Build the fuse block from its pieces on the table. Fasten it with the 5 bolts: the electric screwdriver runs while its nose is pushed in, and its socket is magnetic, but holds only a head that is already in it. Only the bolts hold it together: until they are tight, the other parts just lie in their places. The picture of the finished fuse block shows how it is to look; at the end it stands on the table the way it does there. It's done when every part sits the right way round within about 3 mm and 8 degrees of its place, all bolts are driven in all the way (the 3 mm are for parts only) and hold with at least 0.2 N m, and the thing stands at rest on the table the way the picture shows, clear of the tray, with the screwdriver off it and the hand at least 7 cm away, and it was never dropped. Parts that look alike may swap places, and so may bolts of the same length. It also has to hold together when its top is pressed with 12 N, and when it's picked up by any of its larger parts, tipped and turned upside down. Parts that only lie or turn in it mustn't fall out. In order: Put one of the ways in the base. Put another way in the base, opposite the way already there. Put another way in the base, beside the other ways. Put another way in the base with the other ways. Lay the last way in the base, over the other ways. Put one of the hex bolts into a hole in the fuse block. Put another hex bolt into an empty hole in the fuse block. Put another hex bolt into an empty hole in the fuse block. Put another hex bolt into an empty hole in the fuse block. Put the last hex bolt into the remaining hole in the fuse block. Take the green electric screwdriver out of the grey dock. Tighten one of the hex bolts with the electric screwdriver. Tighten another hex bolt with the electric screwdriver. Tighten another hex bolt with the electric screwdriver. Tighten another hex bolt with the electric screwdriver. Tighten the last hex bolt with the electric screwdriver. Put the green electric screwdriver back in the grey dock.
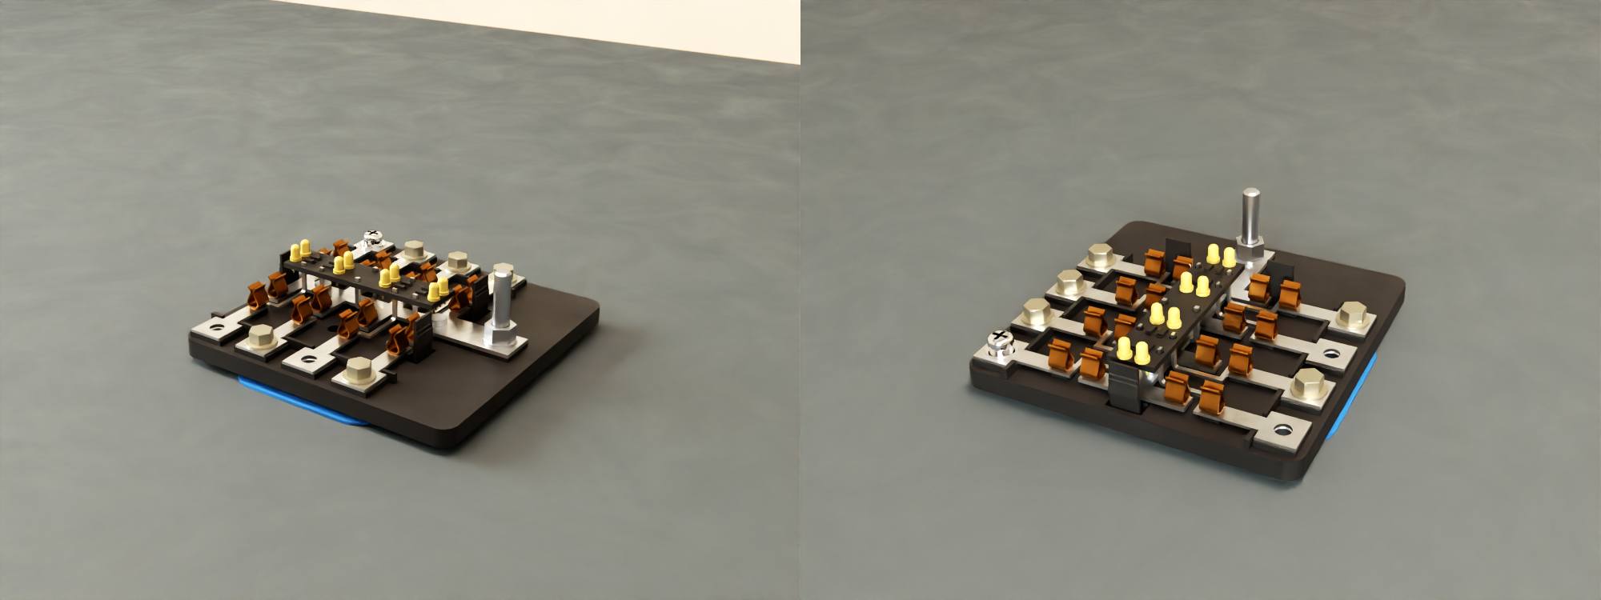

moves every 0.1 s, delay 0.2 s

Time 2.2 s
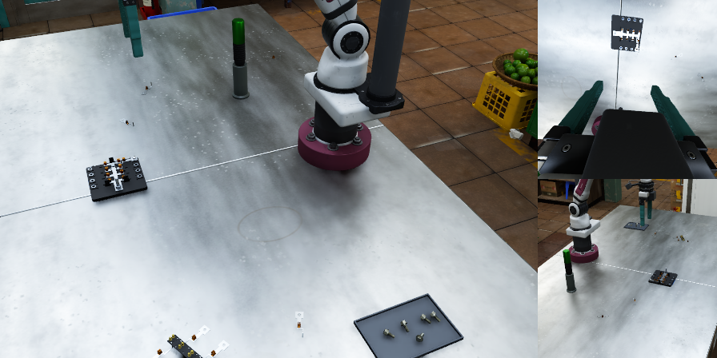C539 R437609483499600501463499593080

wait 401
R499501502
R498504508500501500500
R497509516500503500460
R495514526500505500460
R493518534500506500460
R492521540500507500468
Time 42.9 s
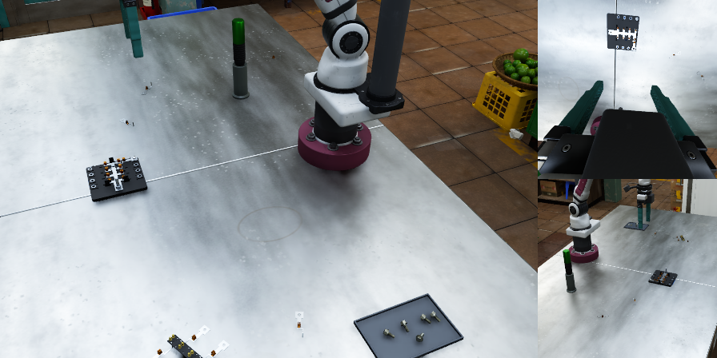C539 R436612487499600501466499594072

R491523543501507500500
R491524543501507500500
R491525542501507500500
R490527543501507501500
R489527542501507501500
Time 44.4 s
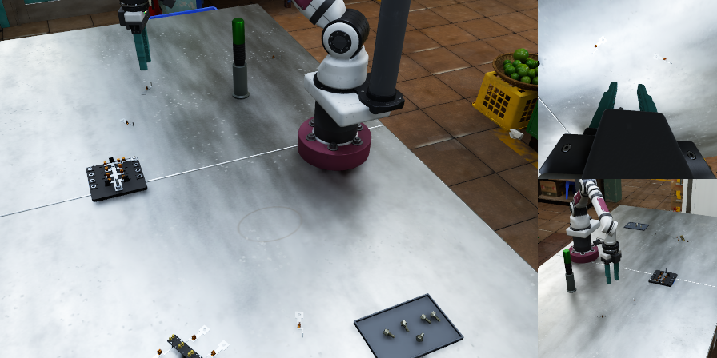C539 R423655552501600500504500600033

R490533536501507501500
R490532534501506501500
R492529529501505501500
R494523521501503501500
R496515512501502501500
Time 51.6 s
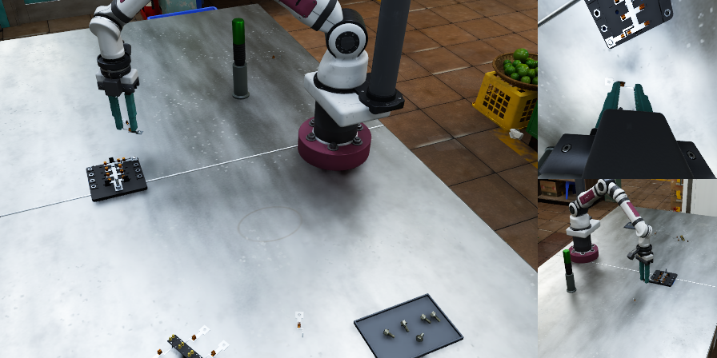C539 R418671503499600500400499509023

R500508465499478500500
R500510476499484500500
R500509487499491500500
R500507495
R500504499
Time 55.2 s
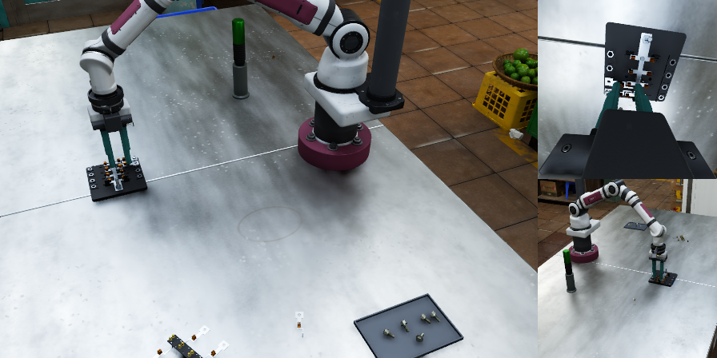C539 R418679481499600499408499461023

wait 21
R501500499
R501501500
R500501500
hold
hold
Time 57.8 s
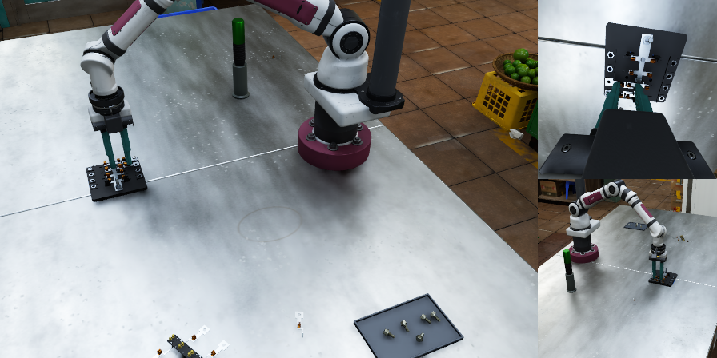C539 R418679481499600499408499461023

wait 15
R500500500500500500514
R500500500500500500507
hold
hold
hold
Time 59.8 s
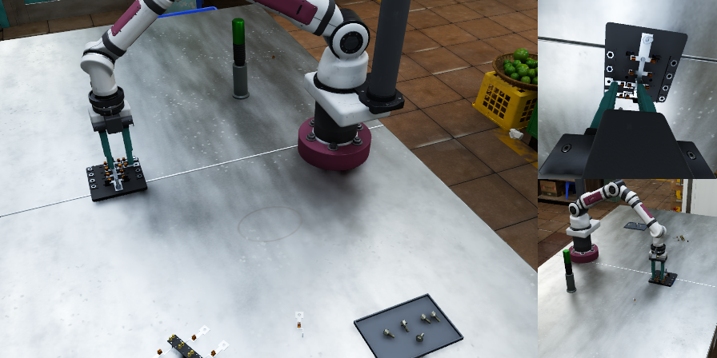C539 R418679481499600499408499461030

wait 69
R500498500
R500494501
R501488503500501500500
R502483506500502500494
R504482514500505500500
R506483523500509499500
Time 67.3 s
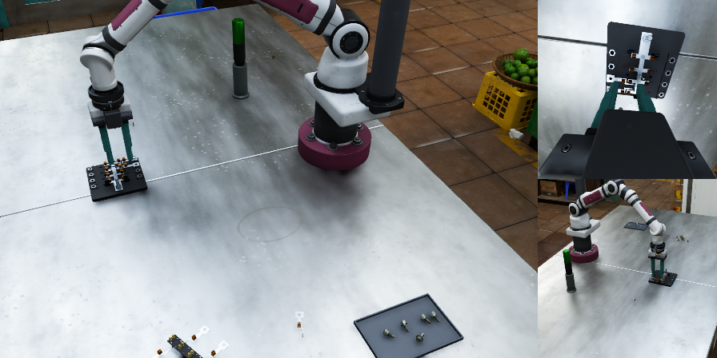C539 R418676482499600499408499462030

R509485534500513499494
R511487541500517500494
R513490546501519500494
R515492549501520499494
R517492550501520499500
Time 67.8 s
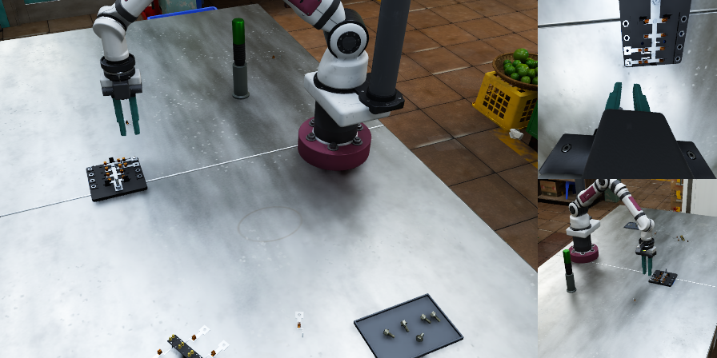C539 R423668498498600498401498483015

R517492549501520499500
R517493548501520499500
R517494547501520499500
R518495547501521499500
R518495547501521499500
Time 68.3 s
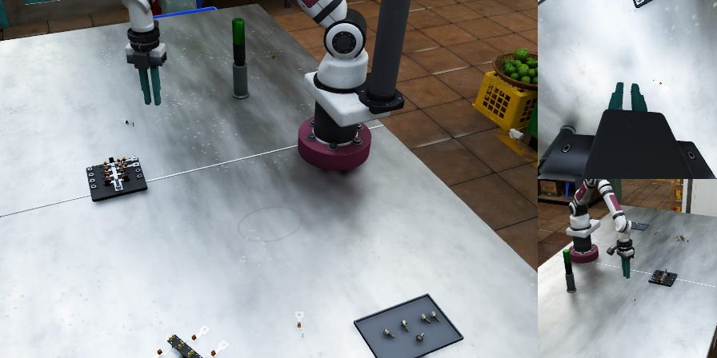C539 R433663524498600499402498520012

R519496548501520499500
R519497549501520499500
R519498547501521499500
R520499546501522499500
R521500546501522499500
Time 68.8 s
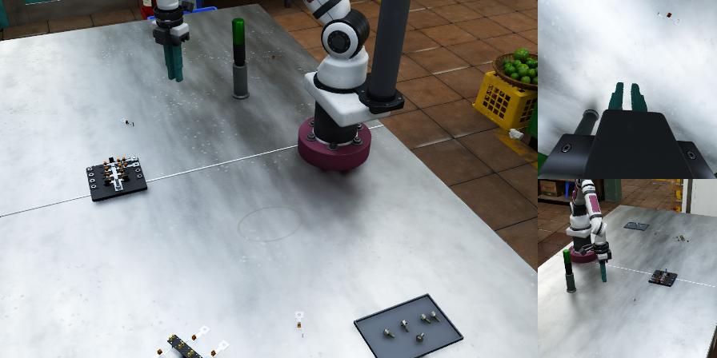C539 R443661549498600499416499555012

R522500546501522499500
R522501546501521499500
R523501547501521499500
R523502546501521499500
R523503545501522499500
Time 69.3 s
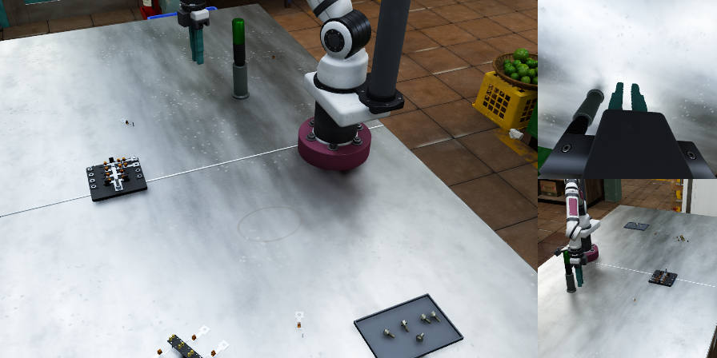C539 R455661573499600499444500583012

R524504544501523499500
R527505544501522499500
R529506543501522499500
R531506542501522500500
R534508539501522500500
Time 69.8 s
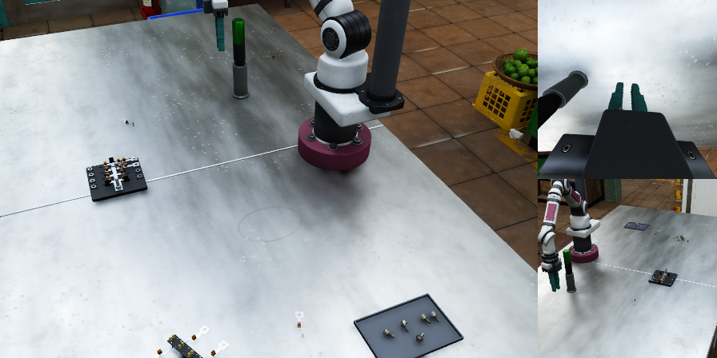C539 R470663596500600499481500598012

R536511536501522499500
R538514532501522499500
R540514528501522499500
R539516524501521499500
R535517521501518499500
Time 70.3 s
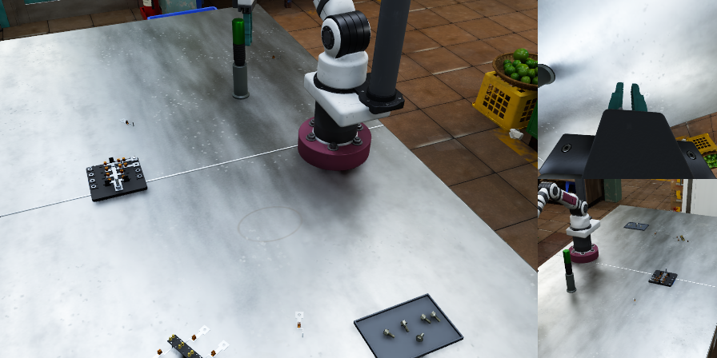C539 R489668614500600499522501598012

R528518515501513499500
R519517509501509500500
R510514504
R504510501
hold
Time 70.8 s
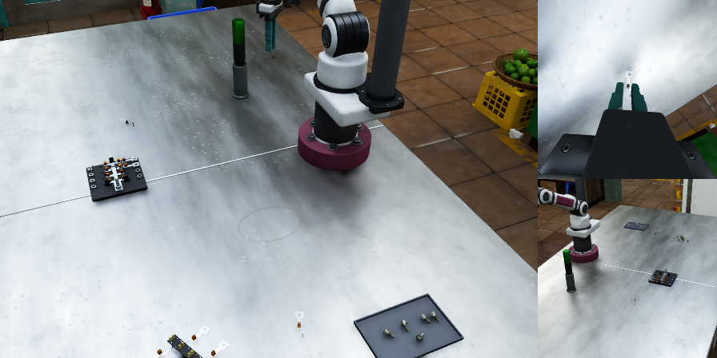C539 R504677622499600500546500589012

R500502500
hold
hold
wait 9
R500502500
R500505500
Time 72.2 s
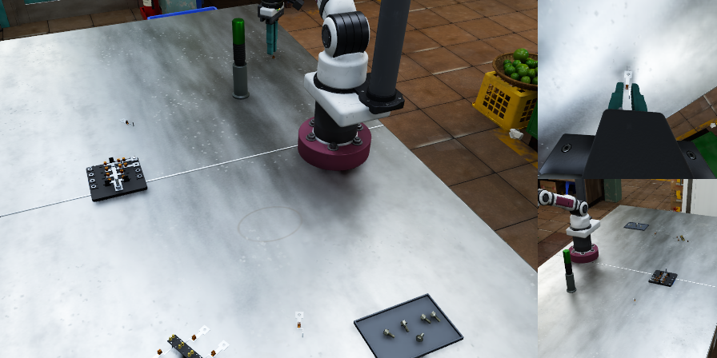C539 R504679622500600501546500589012

R500508500
R500509500
R500508500
R500506500
hold
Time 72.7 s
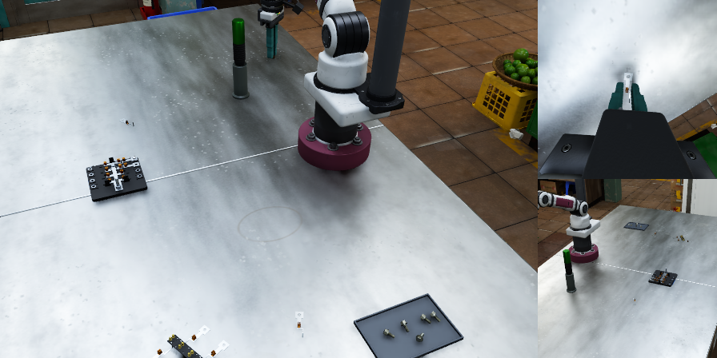C539 R504682622500600501546500589012

R500501500
R500500500500501499496
hold
R500500500500500500500
R500500500500500500497
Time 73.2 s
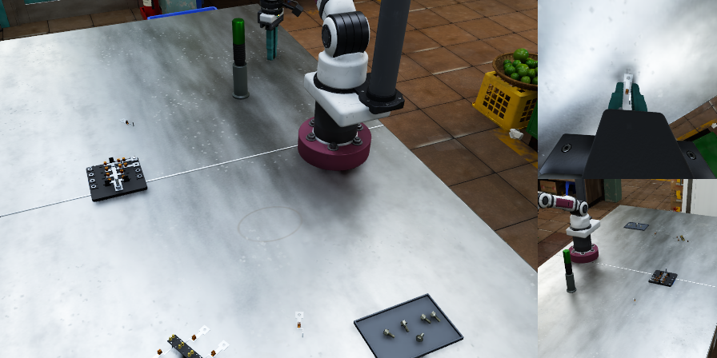C539 R504683622501600500547499588012

hold
hold
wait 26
R500499500
R500496500
R499490500500499501500
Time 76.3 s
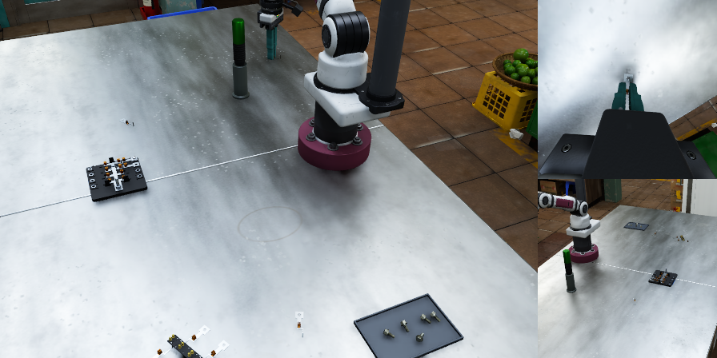C539 R504683622501600500547499588005

R495483499
R488476498499498500500
R480471498
R473470496500497500500
R467470494500496500500
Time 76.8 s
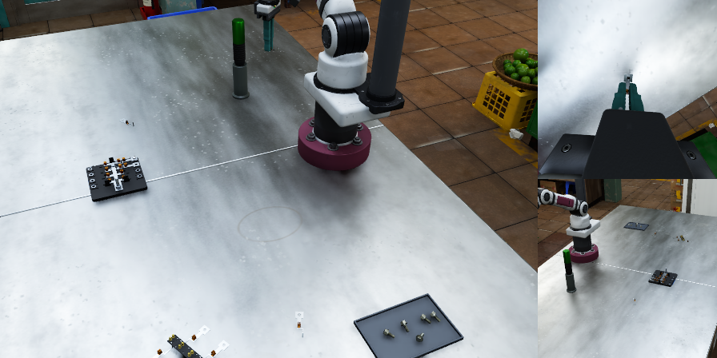C539 R501675621500600500545500589005

R463470492500495500500
R461471490500495501500
R461472487499494501500
R463473484499494500500
R465475480500494500500
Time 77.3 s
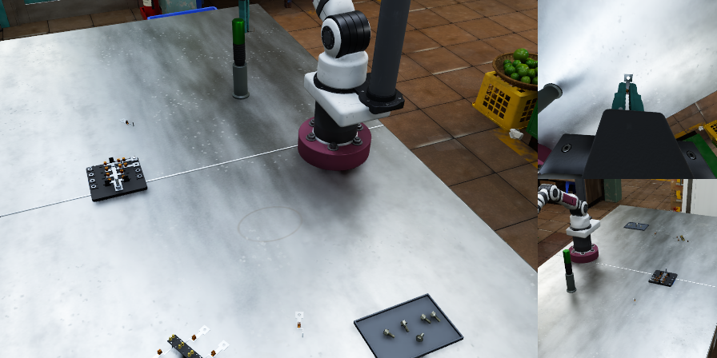C539 R482659618500600501538499593005

R465478474500494501500
R465482470499494501500
R467487467499493500500
R469490465500493500500
R472493461500493501500
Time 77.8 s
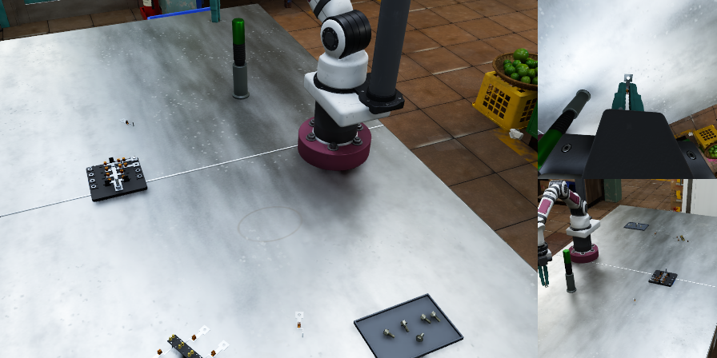C539 R463647605500600501527499596005

R474496458499493501500
R475499456499493500500
R476500456499493500500
R476501455499493500500
R478502455499494500500
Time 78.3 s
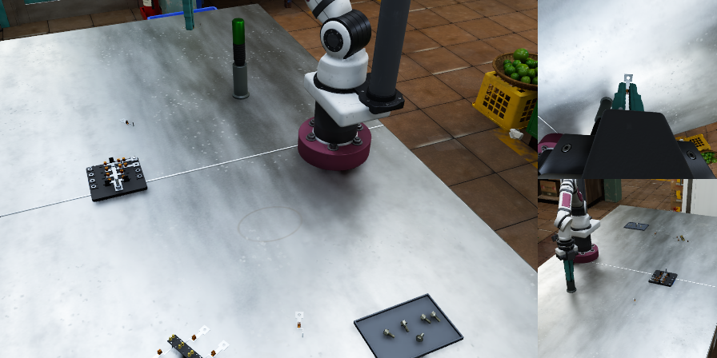C539 R447644584500600502514498599005

R479503455499494500500
R480505456499493501500
R480506455499493501500
R479507455499494500500
R480508455499494500500
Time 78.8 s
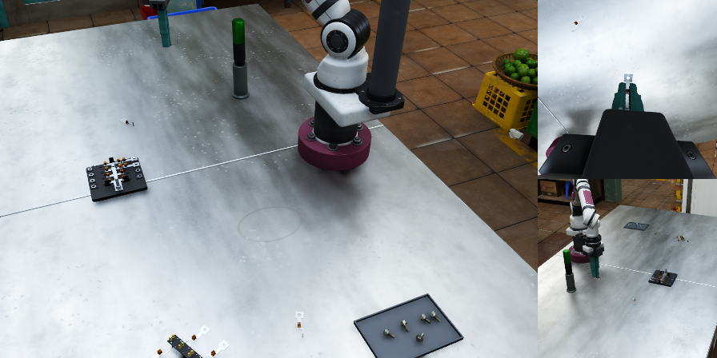C539 R435646560500600502501498600005

R482509454499493501500
R483509454499493501500
R484509454499494500500
R485512454500494500500
R485513454500494501500
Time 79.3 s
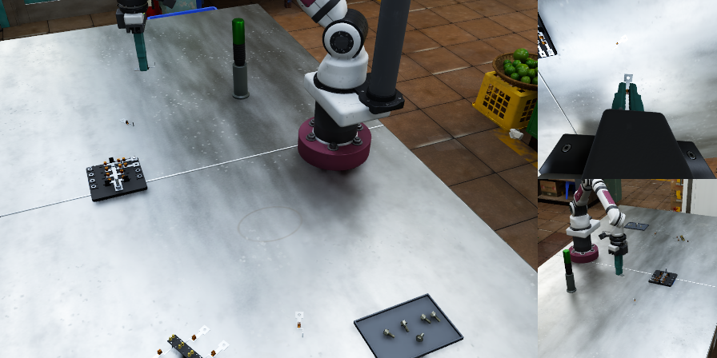C539 R424650536500600501489499599005

R485513454499494501500
R486514455499494500500
R487516455499494500500
R488517454499494501500
R489517454499494501500
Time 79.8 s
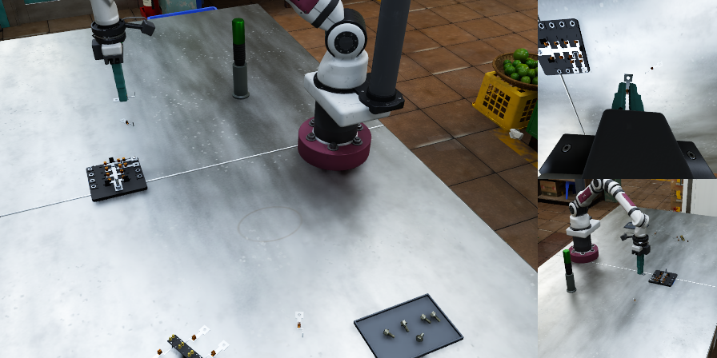C539 R416657511500600502478498598005

R489518454499495501500
R489518454499495501500
R489519457499495501500
R490520462499495501500
R492521471499496501500
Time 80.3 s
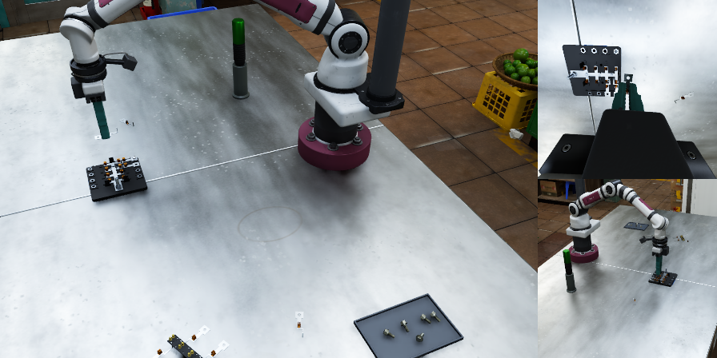C539 R410666487500600502469498595005

R495521482
R498518491
R499513497
R499507500500499500500
R499503501
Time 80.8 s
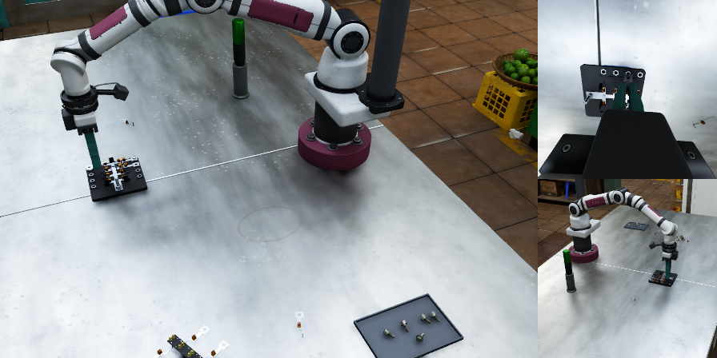C539 R407676475499600501464499593005

hold
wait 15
R500501500
R501503500
R501504500499500500500
R500505500
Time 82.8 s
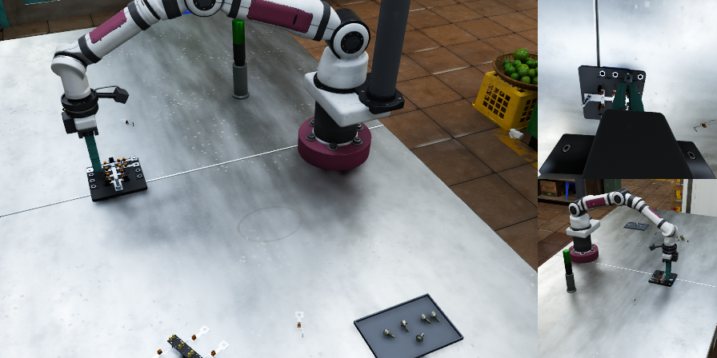C539 R407677476499600501464499593005

R500504501
R500503501
hold
hold
hold
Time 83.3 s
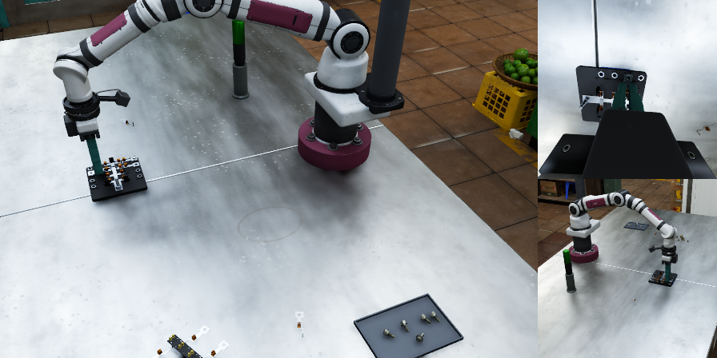C539 R407680476499600500464500593005

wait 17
R500500500500501500500
R499501499
R499501499500501500500
hold
hold
hold
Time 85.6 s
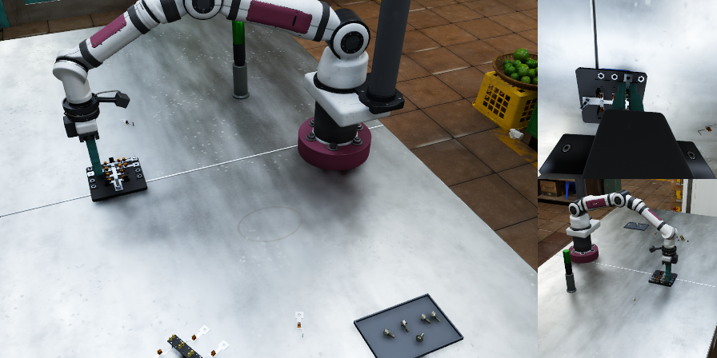C539 R407680475499600500465500594005

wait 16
R501500501
hold
R500500500500499500500
hold
hold
hold
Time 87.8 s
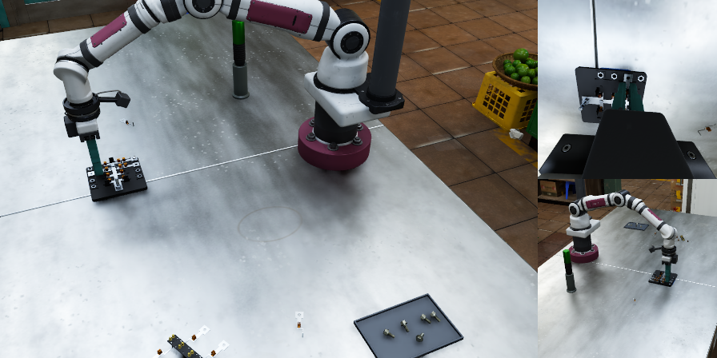C539 R407680476499600500464500593005

hold
hold
hold
hold
hold
hold
hold
hold
hold
hold
hold
hold
hold
hold
hold
hold
R500500499
R500500499500499500500
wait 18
R500500500500500500514
R500500500500500500505
hold
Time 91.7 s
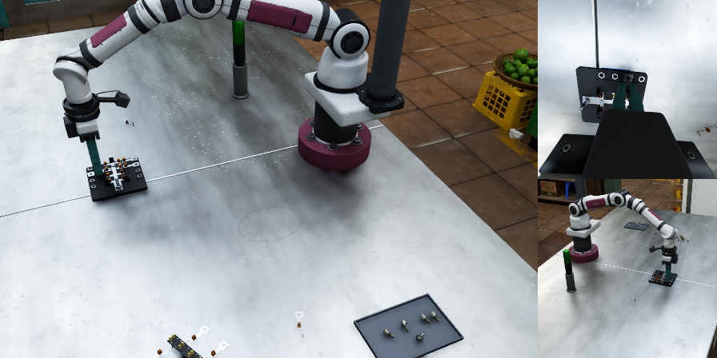C539 R407680475499600500463499593005

R500500500500500500494
hold
hold
R500500500500500500497
hold
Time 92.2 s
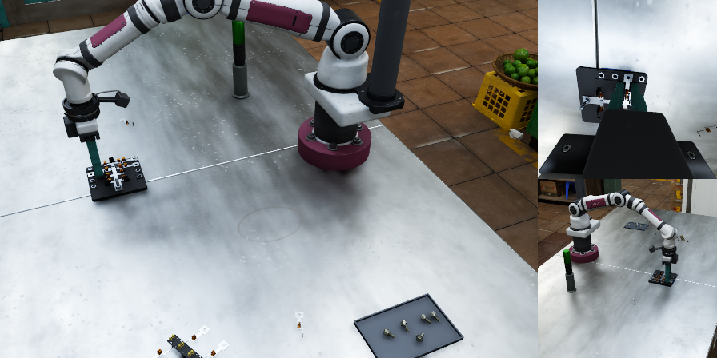C539 R407680475499600500463500593013

hold
hold
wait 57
R500498500
R500495500
R502490498500499500500
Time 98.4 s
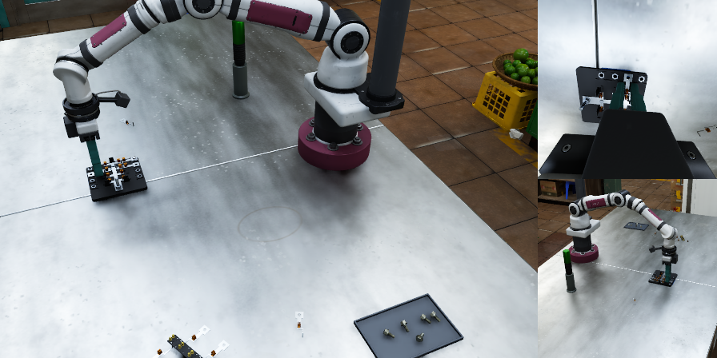C539 R407680475499600500463500593010

R506486494500496500500
R513484488500491500523
R521484481500485500500
R528485475500480500500
R533487472500477499500
